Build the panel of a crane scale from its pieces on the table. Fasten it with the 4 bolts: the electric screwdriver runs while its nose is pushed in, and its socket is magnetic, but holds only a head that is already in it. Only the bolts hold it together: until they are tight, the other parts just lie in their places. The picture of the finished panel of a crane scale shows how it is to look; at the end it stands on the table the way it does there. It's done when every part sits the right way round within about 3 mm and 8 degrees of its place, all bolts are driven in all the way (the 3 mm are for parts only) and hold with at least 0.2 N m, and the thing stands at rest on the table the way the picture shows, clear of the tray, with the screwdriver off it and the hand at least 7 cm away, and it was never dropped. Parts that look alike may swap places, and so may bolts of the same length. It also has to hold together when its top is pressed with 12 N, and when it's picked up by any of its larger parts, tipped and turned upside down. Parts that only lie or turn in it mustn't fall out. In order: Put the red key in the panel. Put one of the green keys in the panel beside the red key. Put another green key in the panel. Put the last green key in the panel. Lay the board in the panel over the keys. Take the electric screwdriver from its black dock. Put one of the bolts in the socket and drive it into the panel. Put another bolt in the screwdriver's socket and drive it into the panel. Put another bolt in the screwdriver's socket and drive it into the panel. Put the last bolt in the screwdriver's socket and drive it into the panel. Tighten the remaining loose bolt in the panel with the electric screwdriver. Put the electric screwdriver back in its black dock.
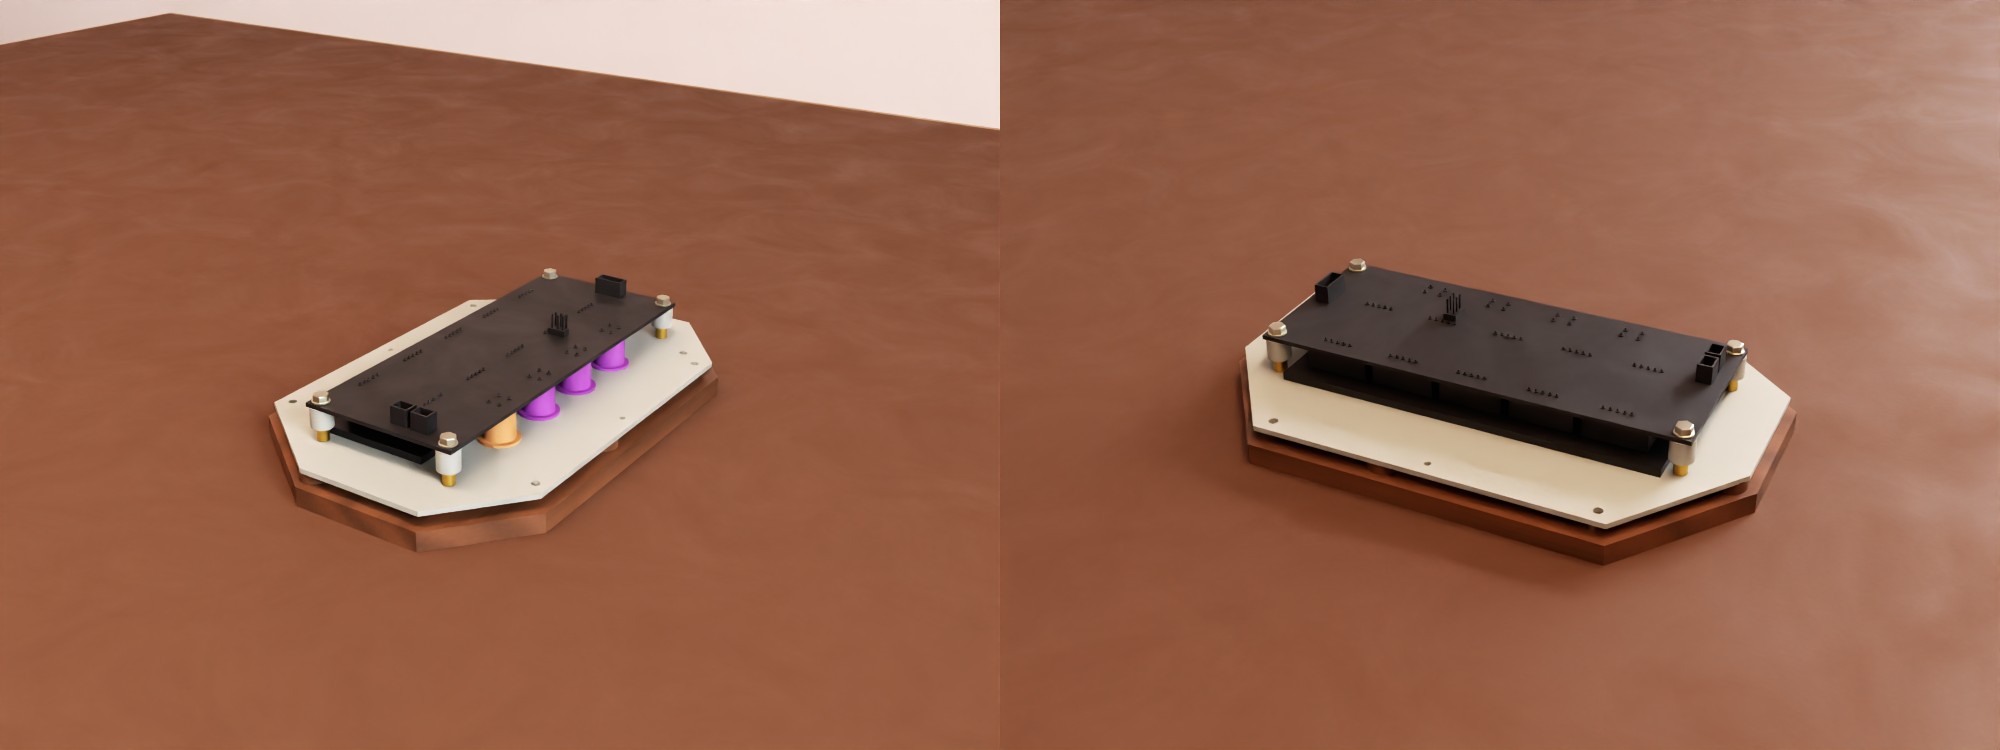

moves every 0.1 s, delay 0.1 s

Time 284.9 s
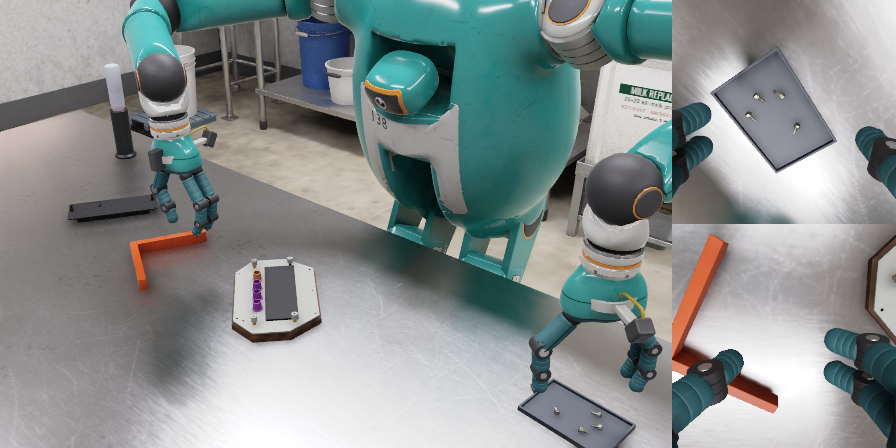C528 R433629505504600499577496436054t500464645i512535647m488535647e416559578 L569631404501600500400501490092t500555646i512447647m488446646e630543434

R467496539501518501500t500482500i500518500m500518500
R467497541501518501500
R466496540501519501500
R466496539501519501500
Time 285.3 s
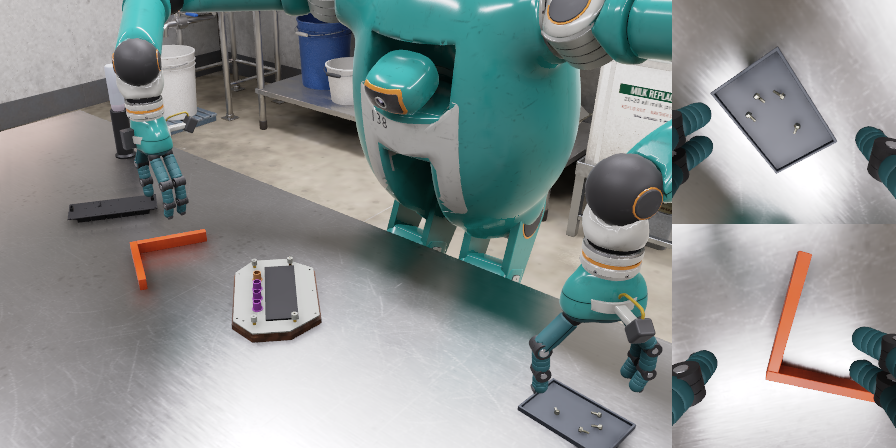C528 R419627522503600500556498417088t500447646i512552647m488552647e417552595 L569631404501600500400501490092t500555646i512447647m488446646e630543434

R467496539501518502500
R468497539500516502500
R470501538500513501500
R472505536501511501500
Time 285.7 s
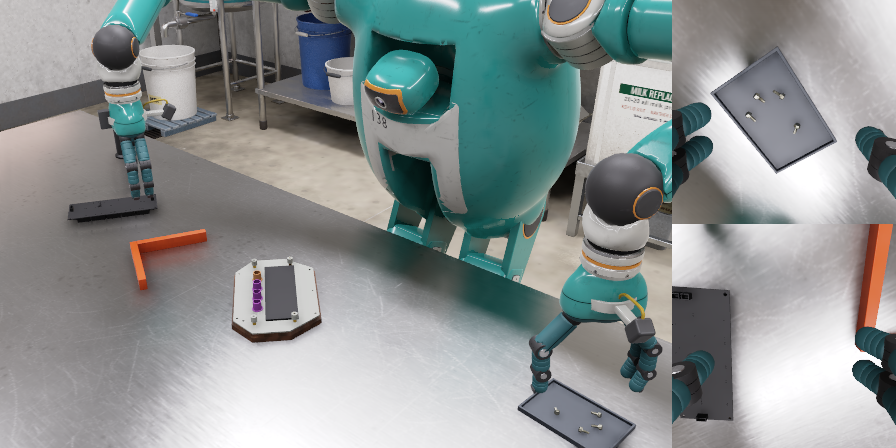C528 R404627541501600500533499406089t500446645i512552647m488552647e421546609 L569631404501600500400501490092t500555646i512447647m488446646e630543434

R474508532501507501500
R476510528500504500500
R482510522
R487508515
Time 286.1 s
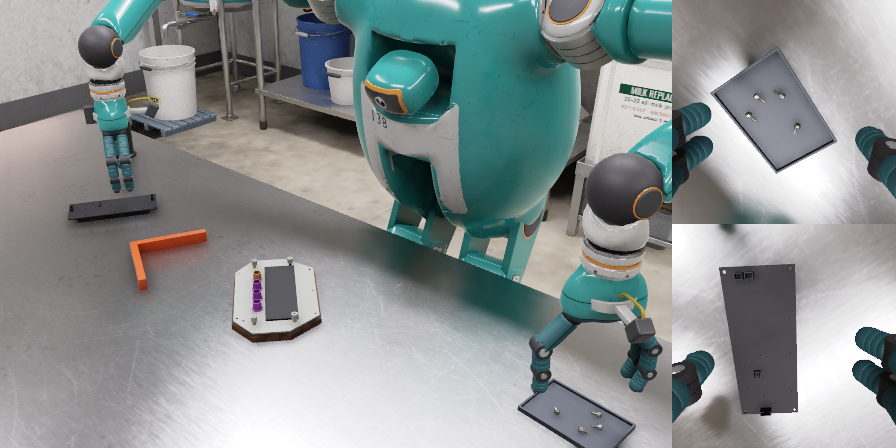C528 R395631552501600500527500404089t500446645i512552647m488552647e424543614 L569631404501600500400501490092t500555646i512447647m488446646e630543434

R493504508
hold
R500500500
hold
hold
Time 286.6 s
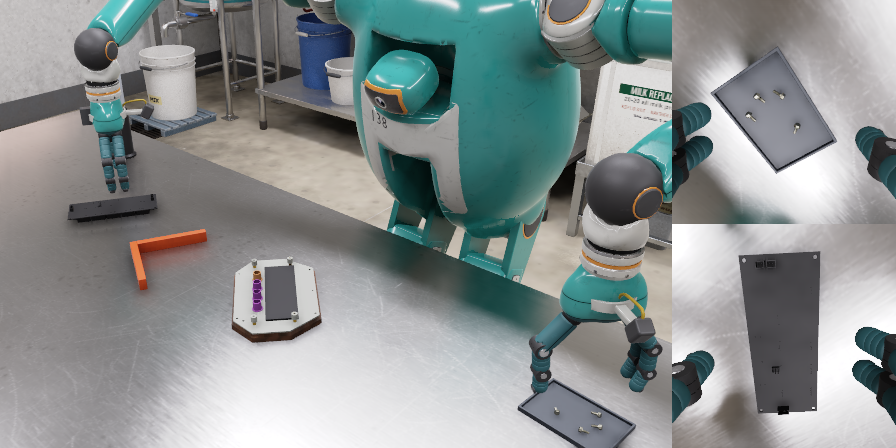C528 R394631553500600500528500404089t500446645i512552647m488552647e424543615 L569631404501600500400501490092t500555646i512447647m488446646e630543434

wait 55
R499502500t500501500i500499500m500499500
R497507500e498501496
R494514499t500502500i500500499
R492521498t500507500i500497500m500496500
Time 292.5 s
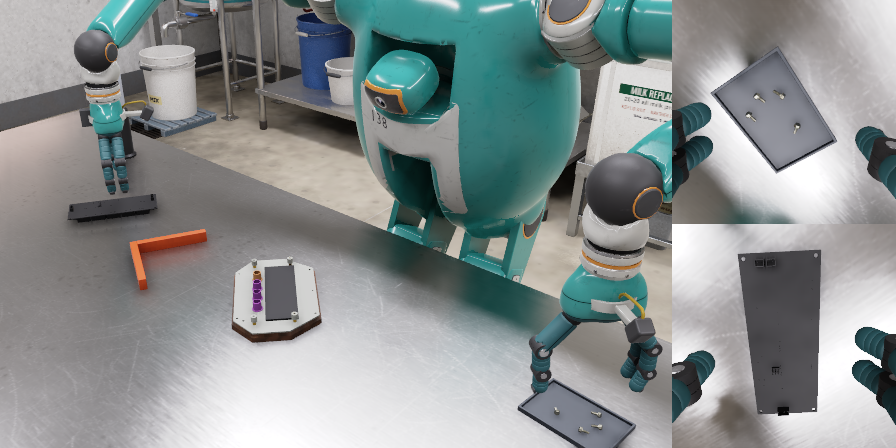C528 R393633553500600500527500404088t500447645i512552647m488552647e423544613 L569631404501600500400501490092t500555646i512447647m488446646e630543434

R491525498t500512500i500493500m500492500
R493521499t500516499i500488500m500488500
R495514499t500515499i500488500m500488500
R498507500t500492500i500503500m500504500
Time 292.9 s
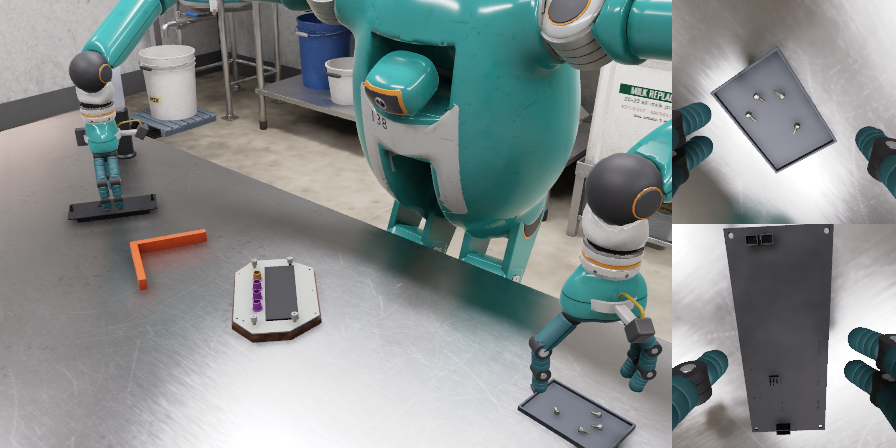C528 R389643552501600500528500404061t500463645i512542647m488541647e421550610 L569631404501600500400501490092t500555646i512447647m488446646e630543434

hold
R500500500
hold
hold
